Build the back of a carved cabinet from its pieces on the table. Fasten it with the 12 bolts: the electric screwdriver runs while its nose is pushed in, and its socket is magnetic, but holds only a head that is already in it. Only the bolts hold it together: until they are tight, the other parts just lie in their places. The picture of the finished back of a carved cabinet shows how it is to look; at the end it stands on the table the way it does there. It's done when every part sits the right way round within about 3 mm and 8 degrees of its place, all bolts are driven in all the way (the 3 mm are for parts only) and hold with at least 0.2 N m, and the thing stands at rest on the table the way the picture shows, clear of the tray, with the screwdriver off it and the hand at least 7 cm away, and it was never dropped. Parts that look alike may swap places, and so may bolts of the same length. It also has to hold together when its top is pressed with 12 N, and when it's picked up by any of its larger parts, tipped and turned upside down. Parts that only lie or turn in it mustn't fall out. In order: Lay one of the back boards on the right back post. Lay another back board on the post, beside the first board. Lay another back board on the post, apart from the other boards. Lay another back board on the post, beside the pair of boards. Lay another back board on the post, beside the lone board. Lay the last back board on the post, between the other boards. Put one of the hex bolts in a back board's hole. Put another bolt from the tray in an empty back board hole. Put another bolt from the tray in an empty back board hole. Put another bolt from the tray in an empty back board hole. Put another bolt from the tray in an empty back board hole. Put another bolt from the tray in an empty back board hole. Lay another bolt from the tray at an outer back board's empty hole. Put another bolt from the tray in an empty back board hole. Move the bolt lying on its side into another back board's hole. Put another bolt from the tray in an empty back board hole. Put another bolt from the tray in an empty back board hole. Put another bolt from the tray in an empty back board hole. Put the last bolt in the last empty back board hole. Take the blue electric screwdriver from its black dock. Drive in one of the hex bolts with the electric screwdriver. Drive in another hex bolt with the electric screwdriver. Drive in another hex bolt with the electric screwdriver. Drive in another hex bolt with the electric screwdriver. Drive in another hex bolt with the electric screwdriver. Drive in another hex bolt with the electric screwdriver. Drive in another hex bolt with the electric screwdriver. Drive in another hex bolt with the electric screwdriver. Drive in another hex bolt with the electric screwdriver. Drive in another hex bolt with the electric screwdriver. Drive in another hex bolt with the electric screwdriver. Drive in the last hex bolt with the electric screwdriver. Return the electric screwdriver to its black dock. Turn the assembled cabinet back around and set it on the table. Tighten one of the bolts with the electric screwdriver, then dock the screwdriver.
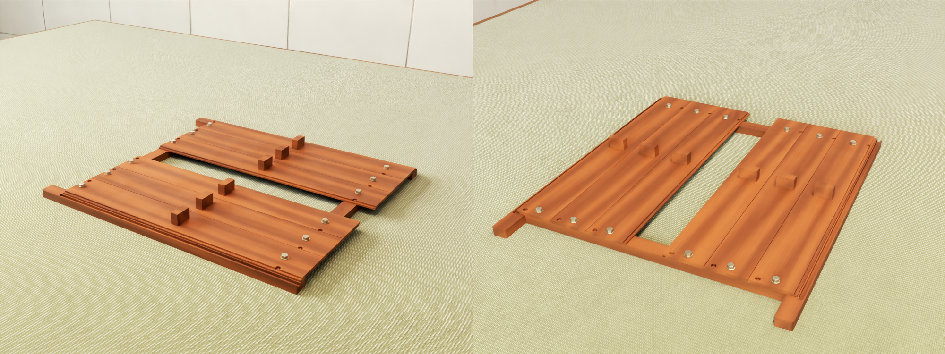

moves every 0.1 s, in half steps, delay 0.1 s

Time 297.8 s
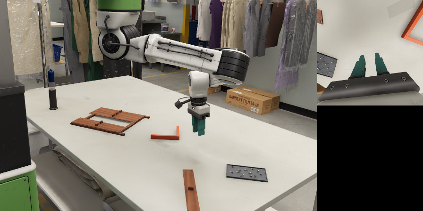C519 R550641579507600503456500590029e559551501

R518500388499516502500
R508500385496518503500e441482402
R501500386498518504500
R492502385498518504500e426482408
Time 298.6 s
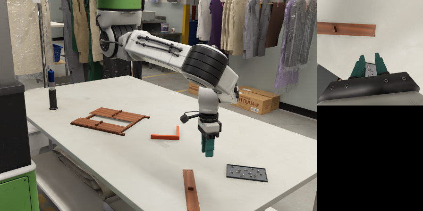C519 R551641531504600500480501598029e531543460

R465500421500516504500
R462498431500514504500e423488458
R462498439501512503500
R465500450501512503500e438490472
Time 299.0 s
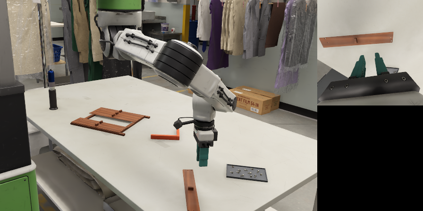C519 R542640512501600500493500600029e509538447

R468500458499510502500
R474496468499508502500
R481498476501506503500e465496489
R487500486
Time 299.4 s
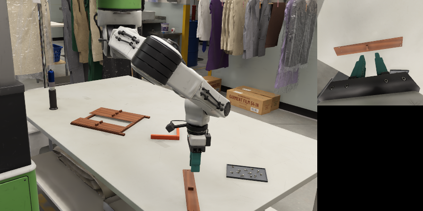C519 R536640504500600500500500600029e500537443

R492500494500502500500
hold
hold
hold
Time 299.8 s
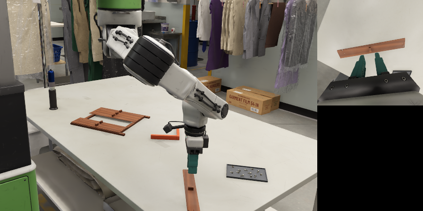C519 R535641502500600501501499600029e498537443

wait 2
R500500500
R500504500
R500506500
R500508500
R500508500
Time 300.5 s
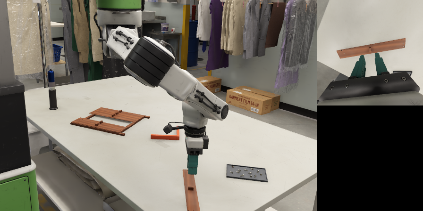C519 R535642502500600501501499600029e498538443

R500506500
hold
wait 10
R500500500
R500506500
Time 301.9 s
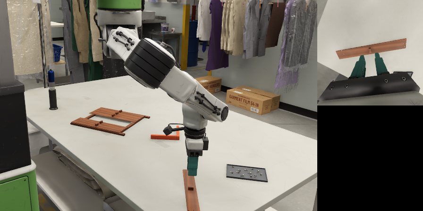C519 R535643502500600501501499600029e499538443

R501512498500500500497
R503522499500500500497
R502534501
R501542503
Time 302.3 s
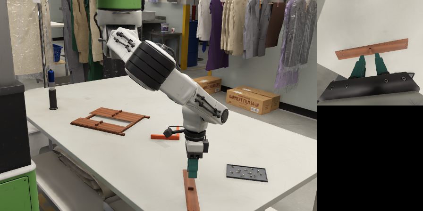C519 R535645502500600501501499600029e499540443

R500544500e501538503
R500536500
R499526497500500500497
R498516499
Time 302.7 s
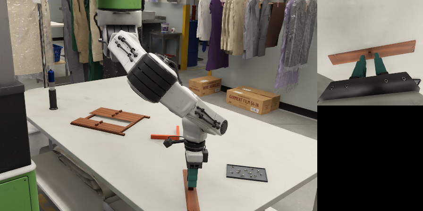C519 R535654502500600501501499600026e500548444

R500512500500500500496
R502510501
R500508500
R499506502
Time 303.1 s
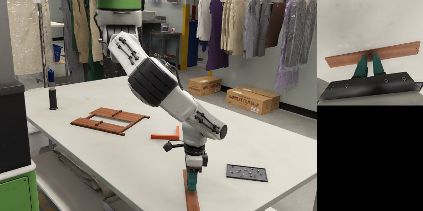C519 R535658502499600501501499600019e501550444

R500506500
R500504500
R498502499
hold
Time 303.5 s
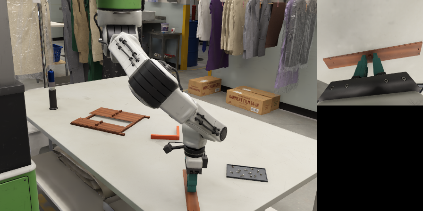C519 R535659502499600501501499600019e501551444

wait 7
R500500500500500500497
R500500500500500500497
hold
R500500500500500500497
R500500500500500500497
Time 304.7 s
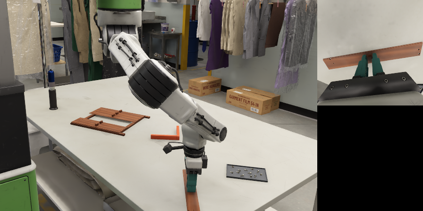C519 R535659502499600501501499600016e501551444

hold
R500498500500500500497
hold
R500500500500500500497
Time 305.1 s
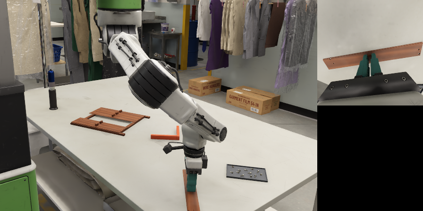C519 R535659502499600501501499600010e501551444

hold
R500500500500500500497
hold
hold
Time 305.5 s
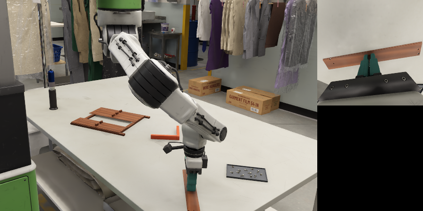C519 R535659502499600501501499600006e501551444

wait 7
R500494500
R499488502
R502478505
R507468513500502500500e504488500
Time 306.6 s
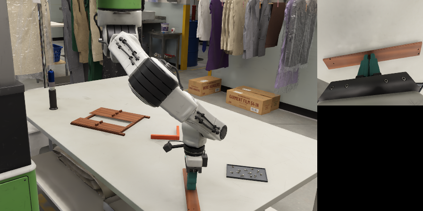C519 R535656503499600501501499600006e501549444

R516462531500506500500
R524460549500510500500
R532466568500512500500
R538476583500514500500e571530537
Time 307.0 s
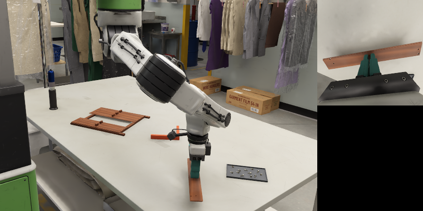C519 R540648512500600501508499600006e509549447

R541482595500518500500
R541486600500520500500
R540490597500518500500e580540562
R538490596500518500500
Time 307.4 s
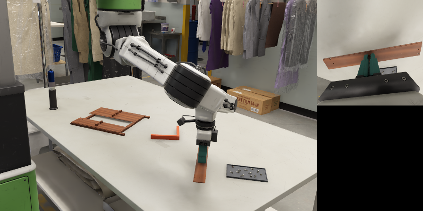C519 R548646531499600501520499598006e523555456

R537490598501520498500
R535490602501522498500e569532581
R532492602500522500500
R529494601500522500500
